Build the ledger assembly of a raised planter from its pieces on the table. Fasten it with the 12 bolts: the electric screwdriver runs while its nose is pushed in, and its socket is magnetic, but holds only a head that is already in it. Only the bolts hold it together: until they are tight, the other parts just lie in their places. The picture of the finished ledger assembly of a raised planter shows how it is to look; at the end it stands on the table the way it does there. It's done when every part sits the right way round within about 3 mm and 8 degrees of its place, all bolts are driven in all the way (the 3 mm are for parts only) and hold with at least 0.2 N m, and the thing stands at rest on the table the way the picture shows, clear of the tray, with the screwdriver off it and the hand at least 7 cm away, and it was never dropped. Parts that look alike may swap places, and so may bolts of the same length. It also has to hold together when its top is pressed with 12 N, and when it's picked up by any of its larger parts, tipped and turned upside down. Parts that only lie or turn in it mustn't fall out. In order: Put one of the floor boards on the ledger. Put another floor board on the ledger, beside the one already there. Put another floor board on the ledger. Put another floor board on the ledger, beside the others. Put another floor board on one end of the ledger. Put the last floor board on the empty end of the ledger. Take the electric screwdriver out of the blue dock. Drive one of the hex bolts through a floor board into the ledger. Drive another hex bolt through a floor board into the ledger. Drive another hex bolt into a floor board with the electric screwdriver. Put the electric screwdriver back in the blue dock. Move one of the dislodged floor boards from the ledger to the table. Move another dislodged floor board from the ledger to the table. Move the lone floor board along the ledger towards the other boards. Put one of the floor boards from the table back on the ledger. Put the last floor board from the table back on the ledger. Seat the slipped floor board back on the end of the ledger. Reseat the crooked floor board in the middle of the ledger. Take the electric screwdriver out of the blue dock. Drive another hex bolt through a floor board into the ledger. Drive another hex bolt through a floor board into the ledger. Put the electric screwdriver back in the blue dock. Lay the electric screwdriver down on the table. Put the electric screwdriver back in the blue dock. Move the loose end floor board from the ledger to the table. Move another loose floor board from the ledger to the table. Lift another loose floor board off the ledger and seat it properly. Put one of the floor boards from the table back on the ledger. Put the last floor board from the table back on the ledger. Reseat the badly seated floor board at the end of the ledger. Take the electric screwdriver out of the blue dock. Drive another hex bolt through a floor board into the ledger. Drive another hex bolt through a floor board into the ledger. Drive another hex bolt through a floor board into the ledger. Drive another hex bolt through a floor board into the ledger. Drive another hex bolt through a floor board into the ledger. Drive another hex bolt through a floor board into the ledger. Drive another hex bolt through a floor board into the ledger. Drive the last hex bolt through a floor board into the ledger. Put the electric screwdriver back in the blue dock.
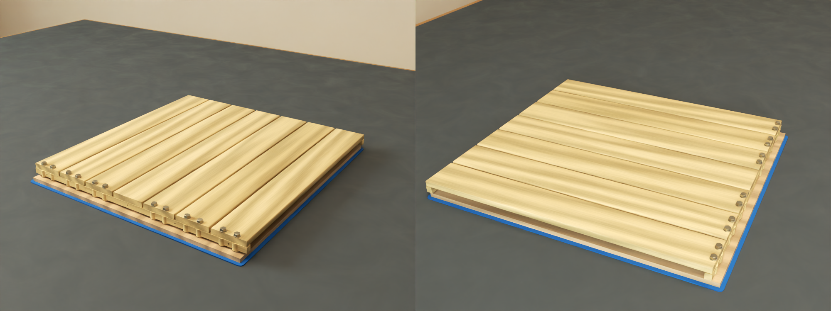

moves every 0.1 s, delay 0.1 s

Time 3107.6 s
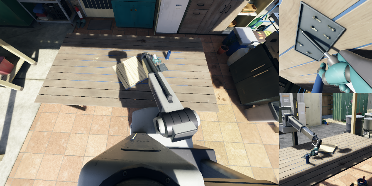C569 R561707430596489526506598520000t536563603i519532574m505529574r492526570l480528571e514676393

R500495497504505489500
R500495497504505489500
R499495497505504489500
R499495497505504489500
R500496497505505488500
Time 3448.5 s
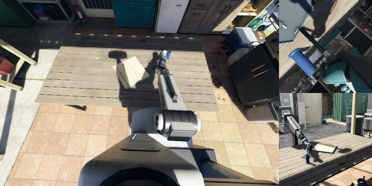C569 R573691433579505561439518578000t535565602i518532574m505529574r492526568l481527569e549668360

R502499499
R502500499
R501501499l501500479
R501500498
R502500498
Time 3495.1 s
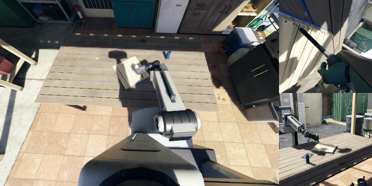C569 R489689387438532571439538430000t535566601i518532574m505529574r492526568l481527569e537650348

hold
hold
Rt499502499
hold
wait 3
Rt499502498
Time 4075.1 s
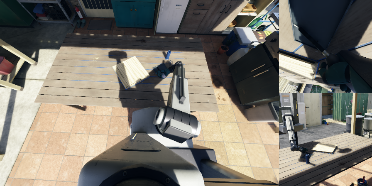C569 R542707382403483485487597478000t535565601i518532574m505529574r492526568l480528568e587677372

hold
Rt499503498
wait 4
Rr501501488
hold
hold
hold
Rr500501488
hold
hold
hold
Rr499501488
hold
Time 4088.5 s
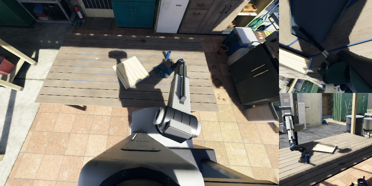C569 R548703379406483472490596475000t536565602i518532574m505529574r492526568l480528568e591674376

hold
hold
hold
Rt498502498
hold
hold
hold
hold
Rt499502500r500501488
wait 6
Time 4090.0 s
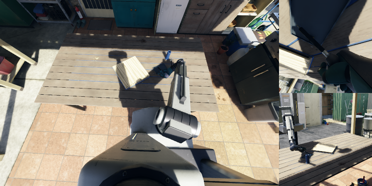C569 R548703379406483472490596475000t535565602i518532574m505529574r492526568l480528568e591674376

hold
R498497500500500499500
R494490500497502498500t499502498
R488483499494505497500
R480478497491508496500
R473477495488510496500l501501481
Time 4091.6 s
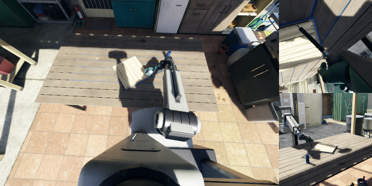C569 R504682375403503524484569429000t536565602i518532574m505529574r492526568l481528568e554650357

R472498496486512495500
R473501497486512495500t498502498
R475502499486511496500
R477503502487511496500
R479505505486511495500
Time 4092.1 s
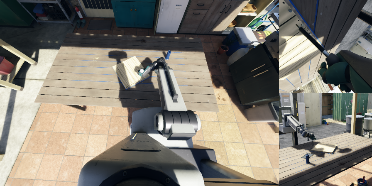C569 R491683374410518540474552419000t535565601i518532574m505529574r492526568l481528568e541648351

R483507506487510495500t499502499
R488508507489508496500
R493508506492506497500
R498504504
hold
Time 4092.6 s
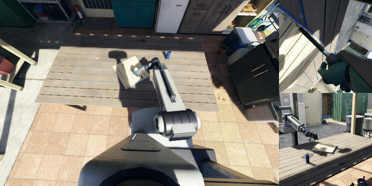C569 R484687377419532548464538415000t535565601i518532574m505529574r492526568l481528568e535649353

R501500501
R501500501
hold
Rr499501488
hold
Rt499502500
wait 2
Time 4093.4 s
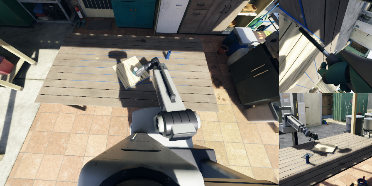C569 R484687377419532548464538415000t535565602i518532574m505529574r492526568l480528568e535649353

Rr500501488
hold
Rt499503498
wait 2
R501498500
R501496500
R501498499
R501502497499501500500
R501503497
hold
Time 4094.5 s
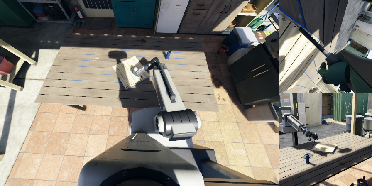C569 R484687376419532549464538415000t535565602i518532574m505529574r492526568l480528568e535649351

R501500500
hold
hold
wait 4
Rt499503498
hold
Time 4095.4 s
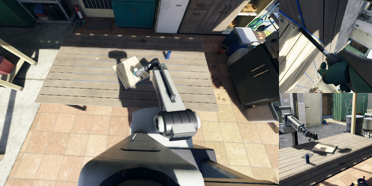C569 R484687376419532549464538415000t535565602i518532574m505529574r492526568l480528568e535649351

hold
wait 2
R500501502r500501488
R500502504
R499502505t498502498
R499501505
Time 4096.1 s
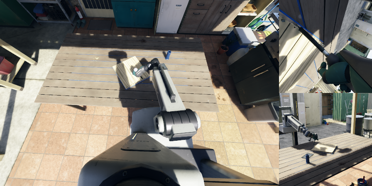C569 R483688377419532549464538415000t536565602i518532574m505529574r492526568l480528568e535650353

R499501505
R499501503
R500501501
R500501500
Rt499502500
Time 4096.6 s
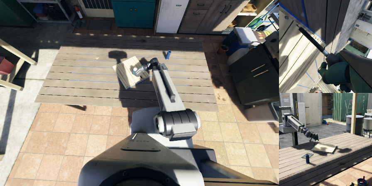C569 R483689378419532549464538415000t535566601i518532574m505529574r492526568l480528568e534650354

R500501500
hold
R500501500l501501481
R501500501
hold
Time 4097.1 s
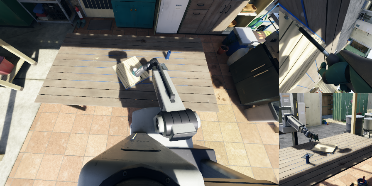C569 R482690378419533549464538415000t535565602i518532574m505529574r492526568l480527568e533650354

hold
Rl502501481
hold
hold
R501499500
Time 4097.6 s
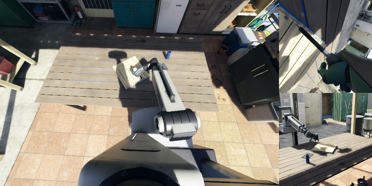C569 R482689378419533549464538415000t535565602i518532574m505529574r492526568l480528568e534650354

R501498501
R501498501
hold
R501499500500500500500
hold
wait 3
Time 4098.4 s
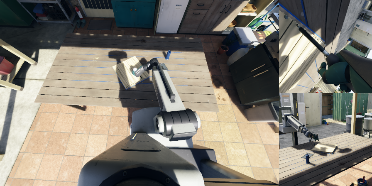C569 R482689378419532549464538415000t535565602i518532574m505529574r492526568l480528568e534650353

Rt499502498r500500488
hold
hold
Rt499502499
Rr500501488
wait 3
R500499499
R499499498
R500500498
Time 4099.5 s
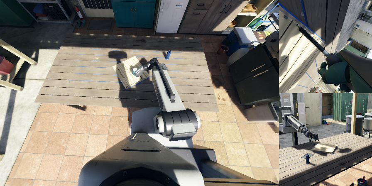C569 R482689377419532549464538415000t535565601i518532574m505529574r492526568l480528568e533650353

R501501500
hold
R500500501
R500500501
R500500501t499502500r499501488
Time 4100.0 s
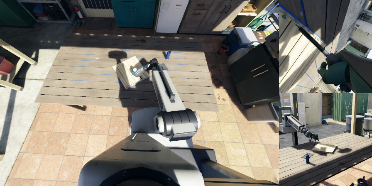C569 R482689377419532549464538415000t535565601i518532574m505529574r492526568l480528568e533651353

R500500500
R500500500
R499500500
R500498501499500502500t499503498
R507495502498500508500
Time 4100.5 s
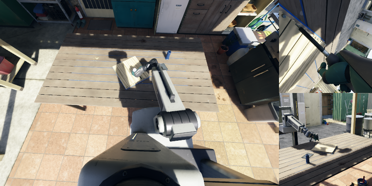C569 R481689377419532549464538415000t536565603i518532574m505529574r491526568l480528568e533651353

R514492503498500513500r500502488
R518491503498500516500
R518491504497500516500
R518492504497500515500
R516495503498501513500
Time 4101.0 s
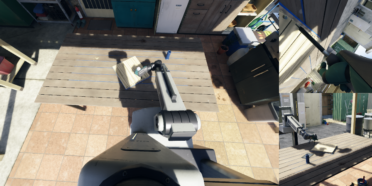C569 R488685378413513548456524414000t536565602i518532574m505529574r492526568l480528568e544658356

R510498502
R504501501499500502500
hold
hold
hold
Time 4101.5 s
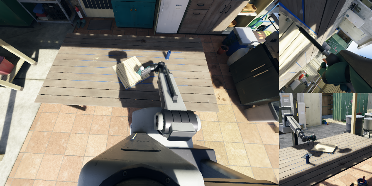C569 R492684379413505548454519413000t536565602i518532574m505529574r492526568l480528568e547661356

hold
hold
hold
hold
Rt498503498
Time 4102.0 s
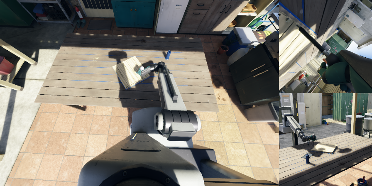C569 R492684379413505548454519413000t536565602i518532574m505529574r492526568l480528568e547661356

hold
hold
hold
hold
hold
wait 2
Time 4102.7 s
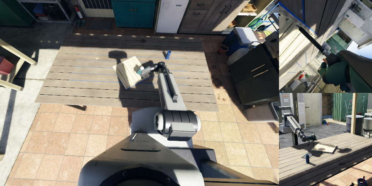C569 R492684379413506548454519413000t535565602i518532574m505529574r492526568l480528568e547661356

hold
R501500500
R501501500
R501502501
hold
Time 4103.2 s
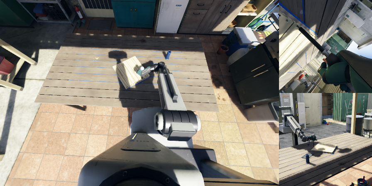C569 R492684379413505548454519413000t535565602i518532574m505529574r492526568l480528568e547662356

R501501501
R501501501
R500502501t499502499
R500502501
R500503501
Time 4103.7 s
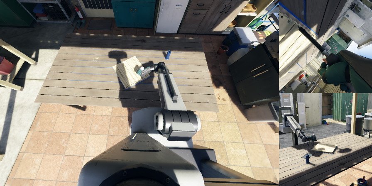C569 R492685379413506548454519413000t535565602i518532574m505529574r492526568l480527568e547662356

R500503502
R500503501
R500503501
hold
hold
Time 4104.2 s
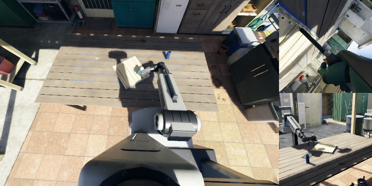C569 R492686379413507548454519413000t535565602i518532574m505529574r492526568l480527568e547663357

hold
R501503501
hold
R500502501
hold
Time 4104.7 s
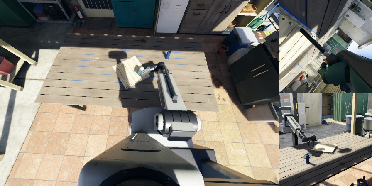C569 R491686379413507548454519413000t535565602i518532574m505529574r492526568l480527568e547663357

hold
hold
R501503501
hold
R500502501
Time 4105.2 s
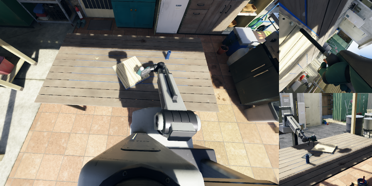C569 R492686379413507548454519413000t535565602i518532574m505529574r492526568l480527568e547663357

hold
R500502501
hold
R500503501l501501482
hold
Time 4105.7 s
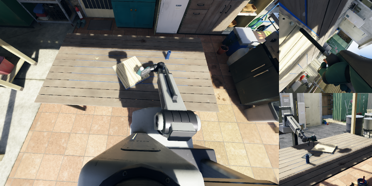C569 R491687379413507548454519413000t535565602i518532574m505529574r492526568l480527568e547663357

R501502501
hold
Rl502501482
hold
R501502500l502501481
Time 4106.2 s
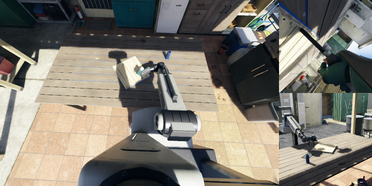C569 R492687379413507548454519413000t535565602i518532574m505529574r492526568l480527568e547663357

Rr500502489
hold
R500503501
Rl502501481
hold
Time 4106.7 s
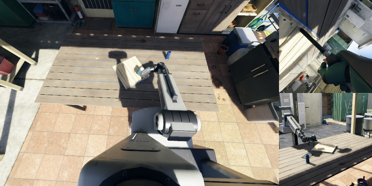C569 R492687379413507548454519413000t535565602i518532574m505529574r492526568l480527568e547663357

Rr500502488
hold
hold
R501503501
hold
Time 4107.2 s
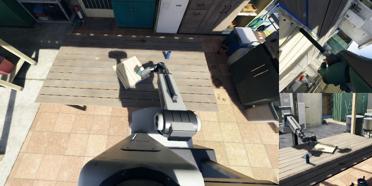C569 R492687379413507548454519413000t535565602i518532574m505529574r492526568l480527568e547664357

hold
R500502501
hold
Rl503501481
Rr500501488
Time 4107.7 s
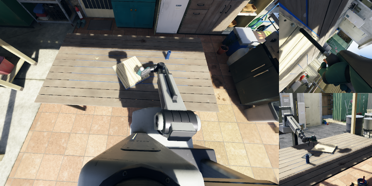C569 R492687379412507548454519413000t535565602i518532574m505529574r492527569l480528568e547664357

hold
Rl502501481
hold
R501503501
Rl502501481
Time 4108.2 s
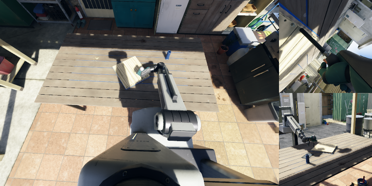C569 R492687379413507548454519413000t535565602i518532574m505529574r492526568l480528568e547664357

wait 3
Rl502501481
Rt499503498r501501488
hold
hold
R501502500
R501500500
R502499500
R502498500
R501497500r500500487
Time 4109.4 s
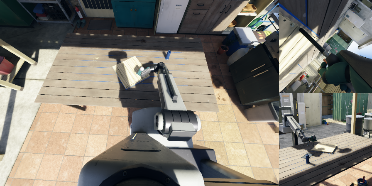C569 R492687379413506548454519413000t535565601i518532574m505529574r492526569l480528568e547663357

R501496500
R501495500
R501494500t499503499
R501495501
R501497501
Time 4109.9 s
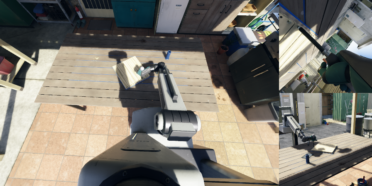C569 R492684379413505548454519413000t536566602i518532574m505529574r492526568l480528568e547662356

Rr499501487
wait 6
Rt499502498
hold
Rr500501487
hold
hold
hold
hold
Rt499502500
hold
hold
hold
hold
hold
Rl502501480
Rt498503498
Rr500502487
hold
hold
hold
hold
hold
Rl501501480
hold
hold
hold
hold
hold
Rl502501480
hold
hold
Rt499502498
hold
Rr499502487
hold
hold
Rt499502500
R501497499502499499500
R503492496506496499500
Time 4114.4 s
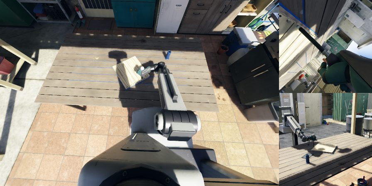C569 R492684379412505548454520413000t536565602i518532574m505529574r491526568l480528568e547661356

R506489494510493498500
R511491493512491498500
R514493492514490498500r500502487
R517496492514490497500
R519498493514490497500
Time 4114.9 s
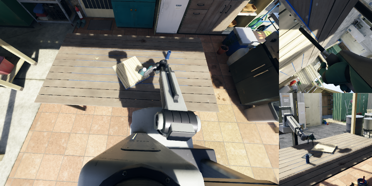C569 R498680374406499534469542415000t536565602i518532574m505529574r492526568l480528568e551656356

R522500494515490497500
R523503495515490497500t498502498
R524505496514490497500
R525506497514489497500
R526508497515489497500
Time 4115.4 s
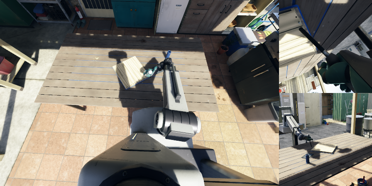C569 R510681370401496514486565425000t535565601i518532574m505529574r492526568l480528568e559653358

R526509497515490497500
R527511498515490497500
R528512500515490497500
R530514500515490497500
R530516500514490497500t499502500
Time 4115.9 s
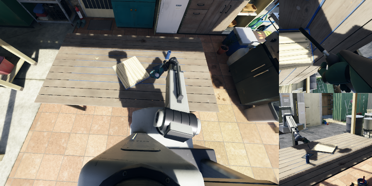C569 R527689368400499493503586448000t535565601i518532574m505529574r492526568l480528568e569654360

R530519499515490497500
R529521499515490496500
R529522500515490496500
R527524500514490497500
R523525500513491497500
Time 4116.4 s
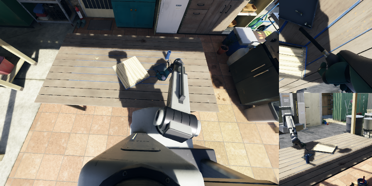C569 R542701367403507475513596475000t535565602i518532574m505529574r492526568l480528568e579659361

R518523500511493497500
R513519500508495497500t499502498
R507514500505497498500
R503507500
Rt499502499
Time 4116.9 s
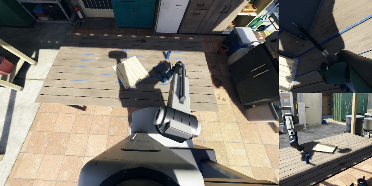C569 R547709366405512470516598486000t535565601i518532574m505529574r492526568l480528568e582665360

hold
hold
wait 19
R501499502499500502500
R501499502498501505500
R501500503498501507500
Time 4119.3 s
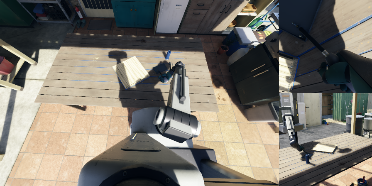C569 R547708367405508471513598484000t535565602i518532574m505529574r492526568l480528568e584666361

R501499502497501507500
R501499502497501507500t499503499
R501499502498501506500
R501500502499501504500
R500500502
